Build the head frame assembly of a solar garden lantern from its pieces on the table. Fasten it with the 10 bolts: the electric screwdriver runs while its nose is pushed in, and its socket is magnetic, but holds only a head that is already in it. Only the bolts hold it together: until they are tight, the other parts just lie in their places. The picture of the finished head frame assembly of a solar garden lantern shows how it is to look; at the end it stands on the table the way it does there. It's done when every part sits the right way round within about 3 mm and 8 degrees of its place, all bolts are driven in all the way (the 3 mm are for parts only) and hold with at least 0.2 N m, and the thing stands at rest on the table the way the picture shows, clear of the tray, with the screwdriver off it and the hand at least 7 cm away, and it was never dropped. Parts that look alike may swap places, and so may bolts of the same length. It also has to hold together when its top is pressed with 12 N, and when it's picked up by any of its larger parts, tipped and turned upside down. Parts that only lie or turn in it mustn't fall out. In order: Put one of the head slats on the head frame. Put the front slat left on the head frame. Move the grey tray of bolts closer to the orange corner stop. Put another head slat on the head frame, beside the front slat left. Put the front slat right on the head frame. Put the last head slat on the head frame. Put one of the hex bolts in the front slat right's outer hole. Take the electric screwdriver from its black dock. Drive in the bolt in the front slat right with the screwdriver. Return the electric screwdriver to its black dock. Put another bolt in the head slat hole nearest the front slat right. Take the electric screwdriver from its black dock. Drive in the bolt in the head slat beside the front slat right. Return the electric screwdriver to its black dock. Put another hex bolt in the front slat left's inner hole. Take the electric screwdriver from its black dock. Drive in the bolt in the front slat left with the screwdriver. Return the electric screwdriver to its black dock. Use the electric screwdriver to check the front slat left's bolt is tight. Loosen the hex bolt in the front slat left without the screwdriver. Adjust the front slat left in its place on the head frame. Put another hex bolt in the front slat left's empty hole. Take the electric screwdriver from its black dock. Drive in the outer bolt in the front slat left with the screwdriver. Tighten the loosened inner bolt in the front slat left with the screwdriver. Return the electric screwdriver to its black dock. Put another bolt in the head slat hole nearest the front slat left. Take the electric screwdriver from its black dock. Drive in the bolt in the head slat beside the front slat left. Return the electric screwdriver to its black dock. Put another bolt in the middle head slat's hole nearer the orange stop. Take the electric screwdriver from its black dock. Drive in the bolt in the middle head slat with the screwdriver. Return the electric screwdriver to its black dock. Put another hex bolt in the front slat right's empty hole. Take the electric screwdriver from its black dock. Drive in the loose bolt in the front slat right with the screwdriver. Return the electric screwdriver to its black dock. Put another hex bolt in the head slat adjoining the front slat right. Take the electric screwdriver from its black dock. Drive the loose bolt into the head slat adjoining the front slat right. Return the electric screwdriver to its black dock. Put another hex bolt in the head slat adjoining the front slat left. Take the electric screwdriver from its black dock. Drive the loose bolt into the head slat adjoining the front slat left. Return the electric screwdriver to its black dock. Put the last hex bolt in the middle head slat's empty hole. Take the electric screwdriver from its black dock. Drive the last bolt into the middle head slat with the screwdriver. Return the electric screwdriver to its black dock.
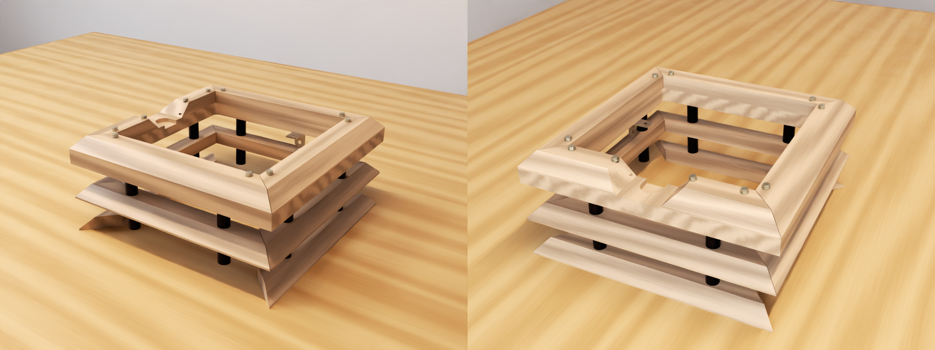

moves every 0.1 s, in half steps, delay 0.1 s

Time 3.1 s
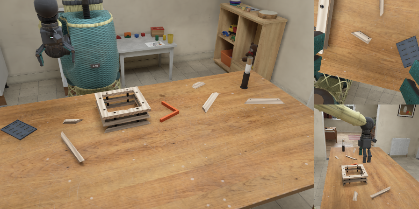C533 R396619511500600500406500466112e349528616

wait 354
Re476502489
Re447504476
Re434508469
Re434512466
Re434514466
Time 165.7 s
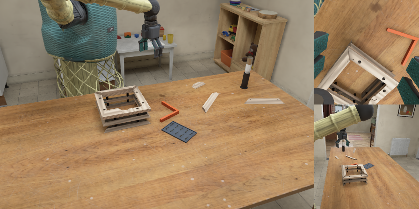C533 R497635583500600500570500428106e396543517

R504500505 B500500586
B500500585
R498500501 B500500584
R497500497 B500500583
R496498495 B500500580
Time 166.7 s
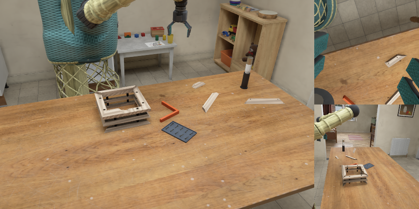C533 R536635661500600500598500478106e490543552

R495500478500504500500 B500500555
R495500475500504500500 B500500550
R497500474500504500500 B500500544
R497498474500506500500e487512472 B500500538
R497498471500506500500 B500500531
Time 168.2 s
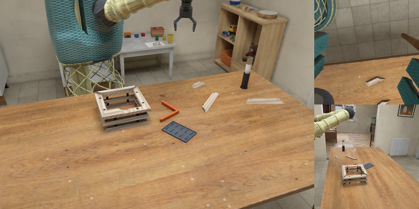C533 R548634685500600500600500492106e523549570

R501502502 B553500499
B559500500
B563500500
B567500500
B570500500
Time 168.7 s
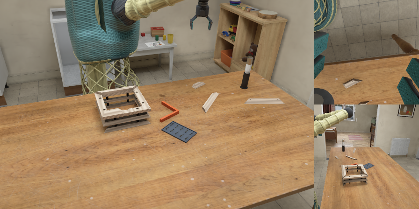C533 R577635695500600500600500492106e550549579

B571500500
B571500500
B569500500
B567500500
B564500500
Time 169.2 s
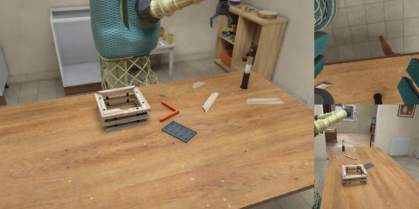C533 R613635708499600500600501492106e585549592

B559500500
B553500500
B546500500
B539500500
B531500500
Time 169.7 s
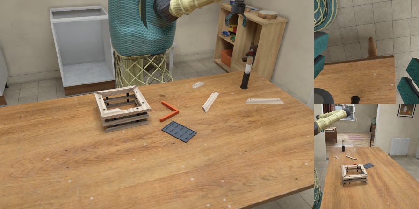C533 R640635717499600500600501492106e614549602

B523500500
B514500500
hold
hold
hold
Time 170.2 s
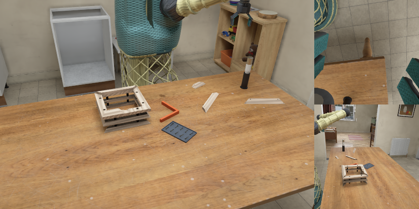C533 R648635720499600500600501492106e624549606

hold
hold
hold
hold
hold
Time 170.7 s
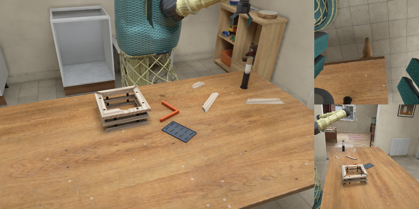C533 R647635720500600500600501492106e624549606

hold
hold
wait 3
B500500498
R498500494 B500500493
R497500484500504500500 B500500485
